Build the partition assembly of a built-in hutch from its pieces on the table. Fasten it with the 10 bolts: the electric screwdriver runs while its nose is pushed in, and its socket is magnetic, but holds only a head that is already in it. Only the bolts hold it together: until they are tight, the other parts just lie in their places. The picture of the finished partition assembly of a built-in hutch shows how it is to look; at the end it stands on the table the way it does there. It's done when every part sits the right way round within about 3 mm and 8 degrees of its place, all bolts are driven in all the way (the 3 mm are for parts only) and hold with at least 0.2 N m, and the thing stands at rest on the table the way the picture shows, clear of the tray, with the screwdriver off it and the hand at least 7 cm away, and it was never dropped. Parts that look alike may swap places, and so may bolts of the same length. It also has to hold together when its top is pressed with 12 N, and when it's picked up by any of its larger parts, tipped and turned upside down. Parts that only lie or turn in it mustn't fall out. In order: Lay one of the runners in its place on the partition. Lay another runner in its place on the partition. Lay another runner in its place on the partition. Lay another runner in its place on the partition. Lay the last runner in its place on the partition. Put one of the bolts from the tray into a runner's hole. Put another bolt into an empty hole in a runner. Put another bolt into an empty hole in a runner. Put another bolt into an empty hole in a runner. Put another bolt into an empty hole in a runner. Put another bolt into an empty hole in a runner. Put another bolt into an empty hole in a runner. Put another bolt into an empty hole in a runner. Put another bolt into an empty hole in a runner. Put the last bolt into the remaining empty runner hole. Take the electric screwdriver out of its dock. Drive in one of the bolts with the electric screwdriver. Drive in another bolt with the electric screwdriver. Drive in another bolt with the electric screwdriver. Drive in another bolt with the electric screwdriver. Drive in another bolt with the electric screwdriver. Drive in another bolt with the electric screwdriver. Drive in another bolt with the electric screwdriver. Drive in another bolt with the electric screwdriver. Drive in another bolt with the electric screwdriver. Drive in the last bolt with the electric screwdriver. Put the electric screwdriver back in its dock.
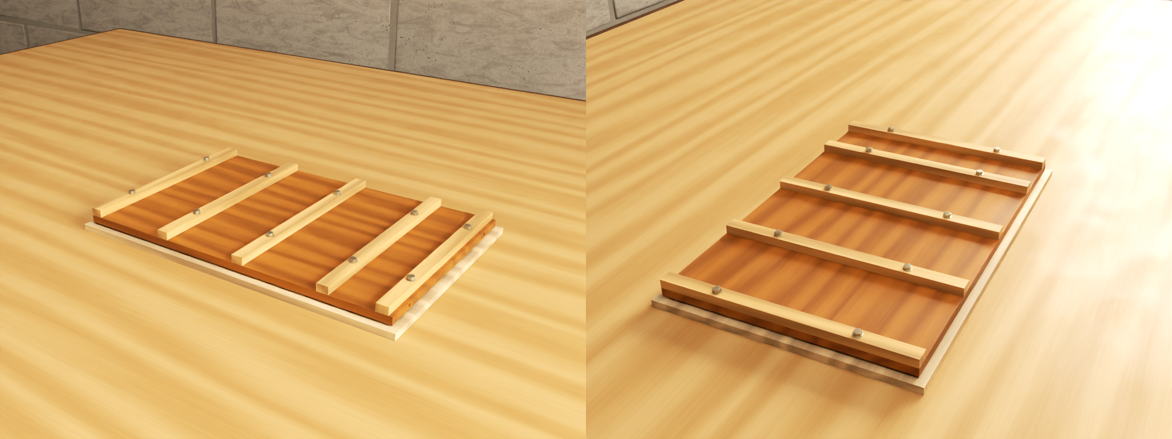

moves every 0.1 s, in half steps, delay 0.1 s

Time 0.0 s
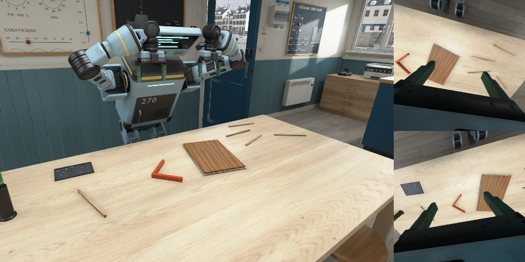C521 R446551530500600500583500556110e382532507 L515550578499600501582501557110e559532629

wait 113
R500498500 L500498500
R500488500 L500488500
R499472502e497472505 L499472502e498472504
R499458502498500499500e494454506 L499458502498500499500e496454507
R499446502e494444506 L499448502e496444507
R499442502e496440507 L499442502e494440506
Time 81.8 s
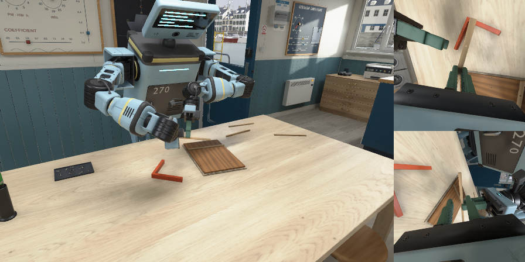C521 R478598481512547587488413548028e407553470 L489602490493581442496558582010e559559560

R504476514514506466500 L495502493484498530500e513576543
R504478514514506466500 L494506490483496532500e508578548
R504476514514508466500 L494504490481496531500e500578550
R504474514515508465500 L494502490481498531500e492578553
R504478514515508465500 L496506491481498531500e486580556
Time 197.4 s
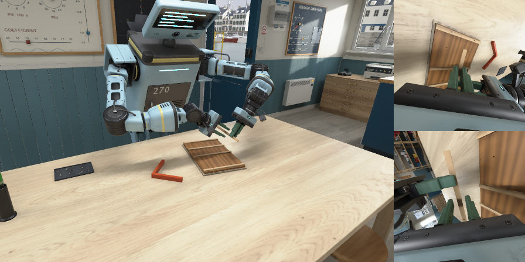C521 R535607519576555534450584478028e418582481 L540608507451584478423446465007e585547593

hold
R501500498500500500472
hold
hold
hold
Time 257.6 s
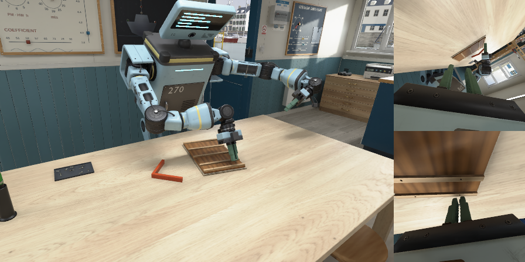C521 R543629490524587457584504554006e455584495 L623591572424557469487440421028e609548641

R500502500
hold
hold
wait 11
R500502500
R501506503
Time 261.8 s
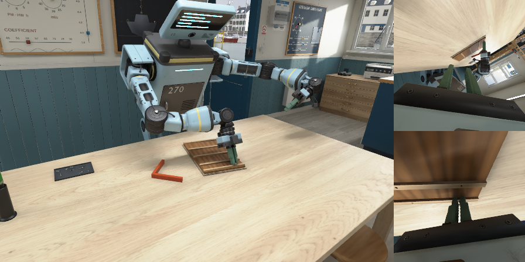C521 R543633490524587457584503554006e455584495 L623591572424557469487440421028e609548641

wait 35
R500500500500498500514
R500500500500498500507
hold
hold
R500498500
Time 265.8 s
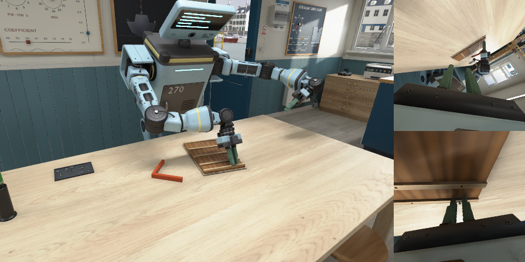C521 R543633490524587458583503555013e455584495 L623591572424557469487440421028e609548641

R500494500
R500488500
R496476498502502501500
R485466494502504501517
R465462485502508501500
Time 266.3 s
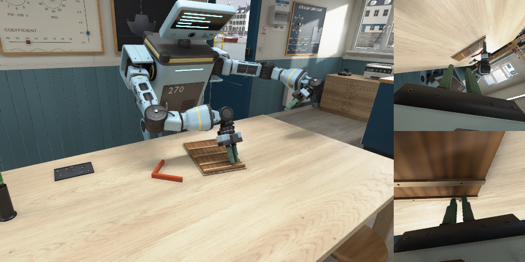C521 R543631490524587458584503555013e455583494 L624591572424557469487440421028e609548641

R444468477504514500500
R422480472504520500500
R408492469506524501500e428480466
R402500467506526501500
R400500467505526503500
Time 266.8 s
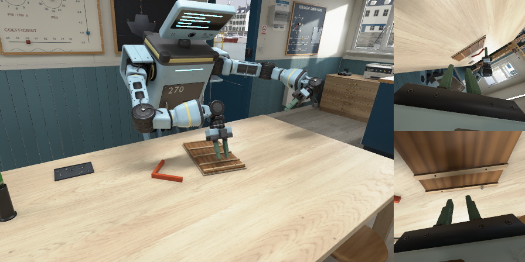C521 R528624485519589458590502544030e442580487 L624591572424557469487440421028e609548641

R398502470505524503500
R399502473504526502500
R397504476504526502500
R396504478504526502500
R398502479501526503500
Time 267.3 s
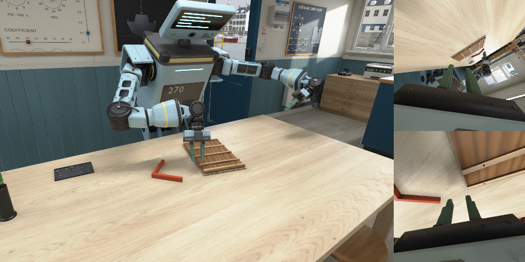C521 R501624477508591459598501521030e419578483 L623591572424557469487440421028e609548641

R401502481501526503500
R400502483501526503500
R397504485501526503500
R397504490501526503500
R395504493499526502500
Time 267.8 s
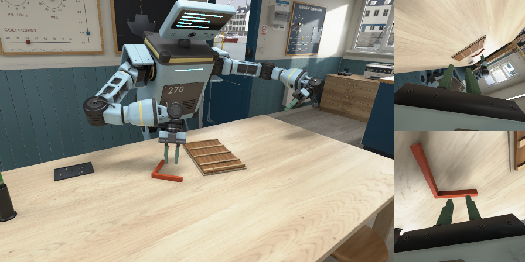C521 R470625471495591459600503494030e396573486 L624591572424557469487440421028e609548641

R394506498499526502500
R395506500496526503500
R396502503496526503500
R399498507496524503500
R398496509496524503500
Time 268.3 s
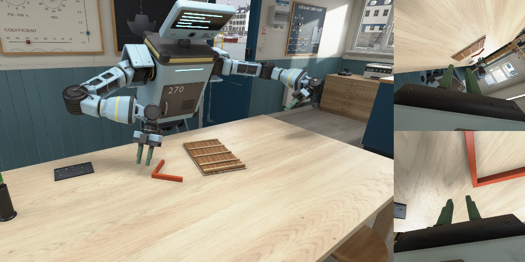C521 R444626470485590460596504472030e374563494 L623591572424557469487440421028e609548641

R398496509496526503500
R399498507496526503500
R398502509496526503500
R393502513494524503500
R391500516492524502500
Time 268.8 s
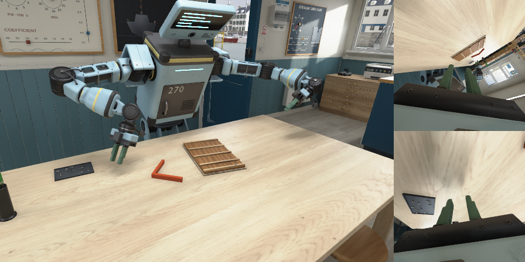C521 R416625472474588461587504450030e358547505 L623591572424557469487440421028e609548641

R394500520492524502500
R399502523494524503500
R403510525494522503500
R411516522493520501500
R435524519495516502500
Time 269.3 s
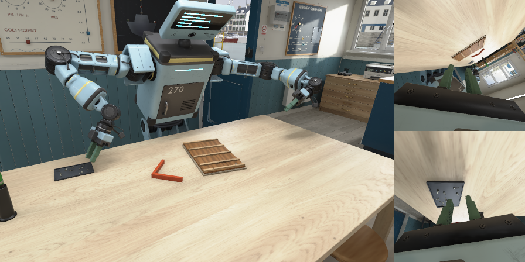C521 R384626478462585463572502430030e351528517 L624591573424557469487440421028e609548641

R461528513496510503500
R484528505
R496522500
R500514500
R500506500
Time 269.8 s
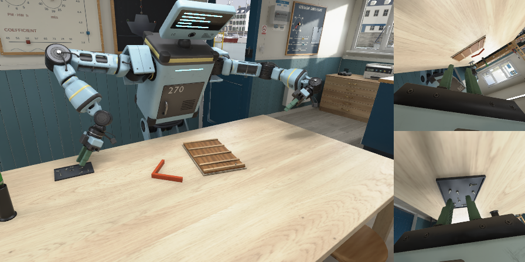C521 R374632481458583463566500425030e351528517 L623591572424557469487440421028e609548641

R502502501
hold
hold
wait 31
R500502500500500500483
R498506499
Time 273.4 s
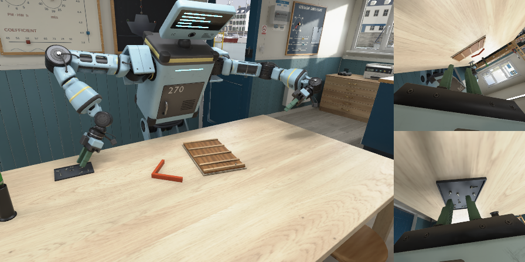C521 R374634481458583463566500425030e351528516 L623591572424557469487440421028e609548641

R498508499
R500510500
R500510500
R500510500
R500508500
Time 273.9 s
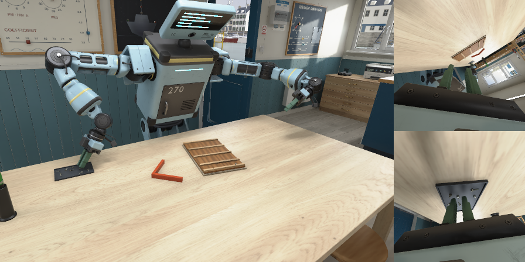C521 R374636481458583463566500425013e351530515 L623591572424557469487440421028e609548641

R500506500
R500504500
hold
hold
R500500500500500500487
hold
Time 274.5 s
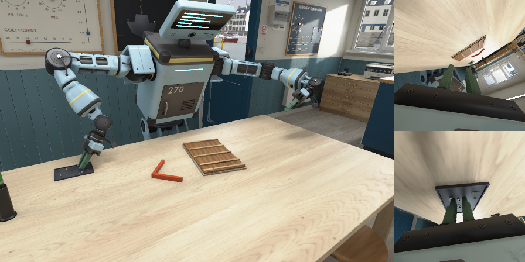C521 R374637481458583463566500425013e351531515 L624591572424557469487440421028e609548641

hold
hold
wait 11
R500496500
R500488500
R504474497499500497500
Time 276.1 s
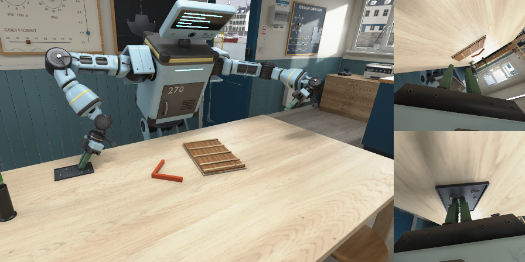C521 R374637481458583463566500425006e351531515 L623591572424557469487440421028e609548641

R512464495497502496500
R529458488494508494500
R553458478492512489500
R575466470488516484500
R592478468484520480500
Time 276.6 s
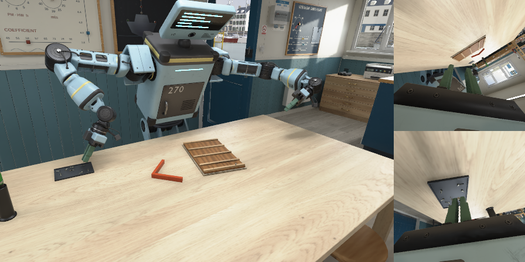C521 R381627478461584462562493422006e351527517 L623591573424557469487440421028e609548641

R598492466483524477500
R599500467484524475500
R602500471482522474500
R601498477484522475500
R599496481485524474500
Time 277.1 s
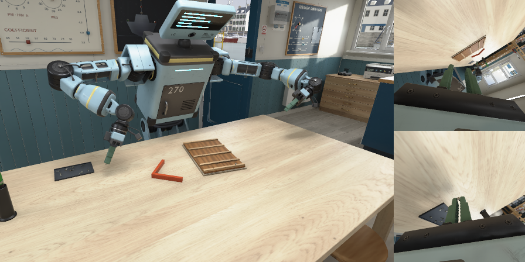C521 R410624469472585456537467413006e356543507 L623591572424557469487440421028e609548641

R597498484485524474500
R597500489486522475500e553558460
R597502493486522475500
R598502496487522473500
R594502498487522473500
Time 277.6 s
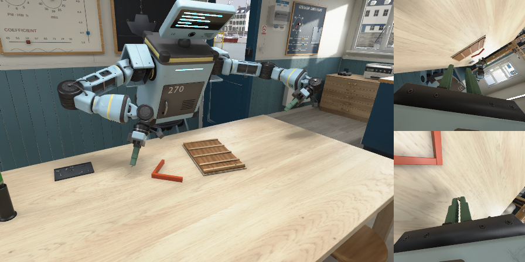C521 R437624466482585450507450414006e370561496 L624591572424557469487440421028e609548641

R596502499487524473500
R596502504490524472500
R594500507490522472500e569546481
R592498511491522470500
R592498515493522471500e574524481
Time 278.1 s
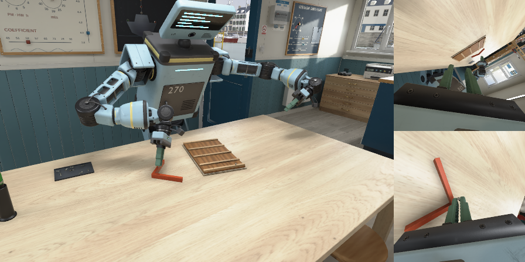C521 R463624466493582444474444421006e388576490 L623591572424557469487440421028e609548641

R593496521493522471500e580504475
R594494523491522470500e583494472
R591496529494522469500e584492475
R590498530496520470500e586488480
R591498533496520470500e590484485
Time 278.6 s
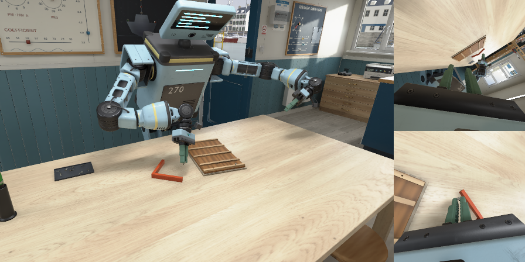C521 R486624472502579439446450433006e410578484 L624591572424557469487440421028e609548641

R590498535496522469500e592480490
R593498539496522469500e596480495
R592496545496520469500e598478503
R592498552499520468500e601476511
R592498557499520468500e601474518
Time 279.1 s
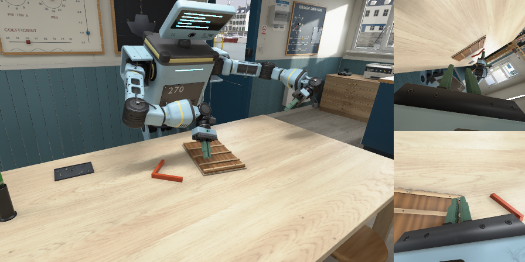C521 R511623482512574434422467448006e437573482 L623591572424557469487440421028e609548641

R589502559499518468500e602476525
R581508560498518470500e597476532
R573512555501516473500e588478538
R557518542501512478500e566484533
R535524528501508485500e543492525
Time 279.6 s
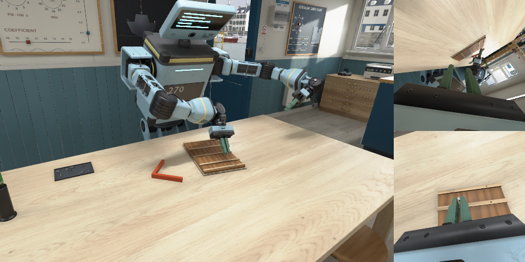C521 R534624498521569431408491463006e464567490 L624591572424557469487440421028e609548641

R517526514e525496516
R507520504501500498500e514494508
R502516501
R500508500e506490501
R498504499
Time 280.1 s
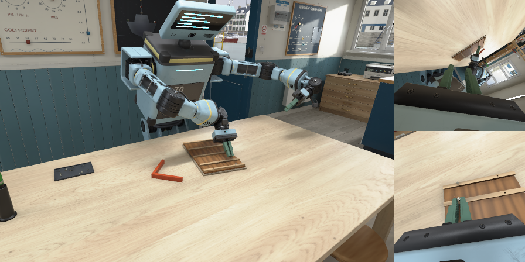C521 R540630502523568430406498466006e471565494 L623591572424557469487440421028e609549641

hold
hold
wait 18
R500502500
R500504500
R500506500
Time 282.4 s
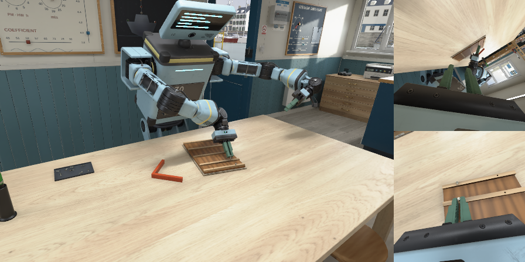C521 R539631502524568430406498466006e471564494 L623591572424557469487440421028e609548641

R500506500
hold
R501502498
R501502498
hold
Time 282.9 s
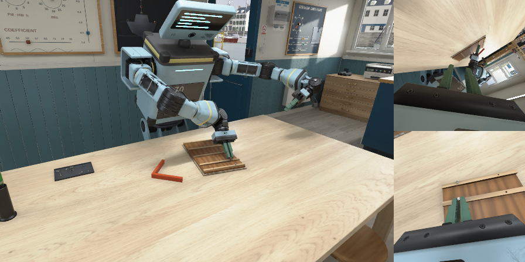C521 R540632501524568430406498466006e471565495 L623591572424557469487440421028e609548641

hold
R499502502
hold
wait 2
R501500498
hold
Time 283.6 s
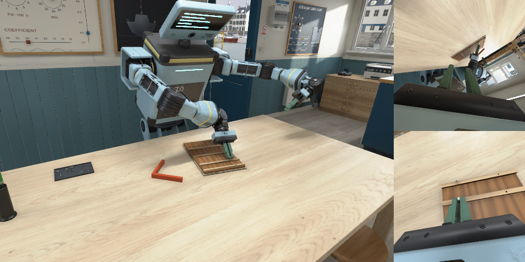C521 R539632502523568430406498466006e471565495 L623591572424557469487440421028e609548641

R501500498
hold
R502500501
hold
hold
R500502500
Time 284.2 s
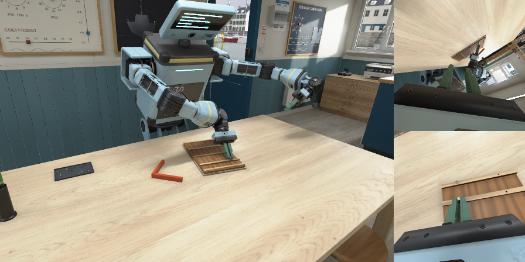C521 R540632501523568430406498466006e471565495 L623591572424557469487440421028e609548641

hold
R500502500
R500502500
hold
R499502502
hold
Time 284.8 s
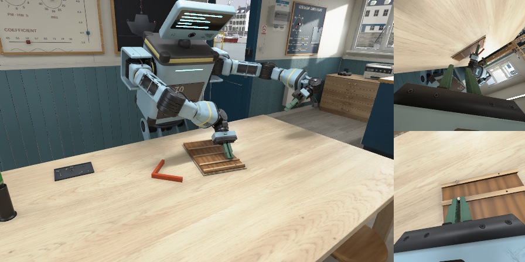C521 R539633501524568430406498466006e471565495 L623591572424557469487440421028e609548641

R500500500
hold
hold
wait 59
R500500500500500500514
R500500500500500500507
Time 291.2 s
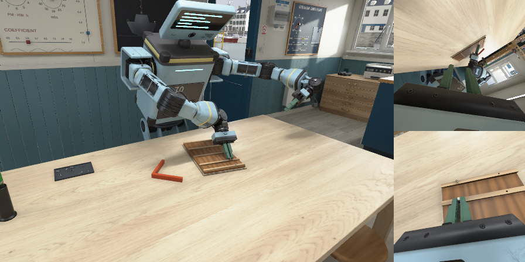C521 R539633502524568430406498466006e471565495 L623591572424557469487440421028e609548641

hold
hold
hold
R500496500
R500490500
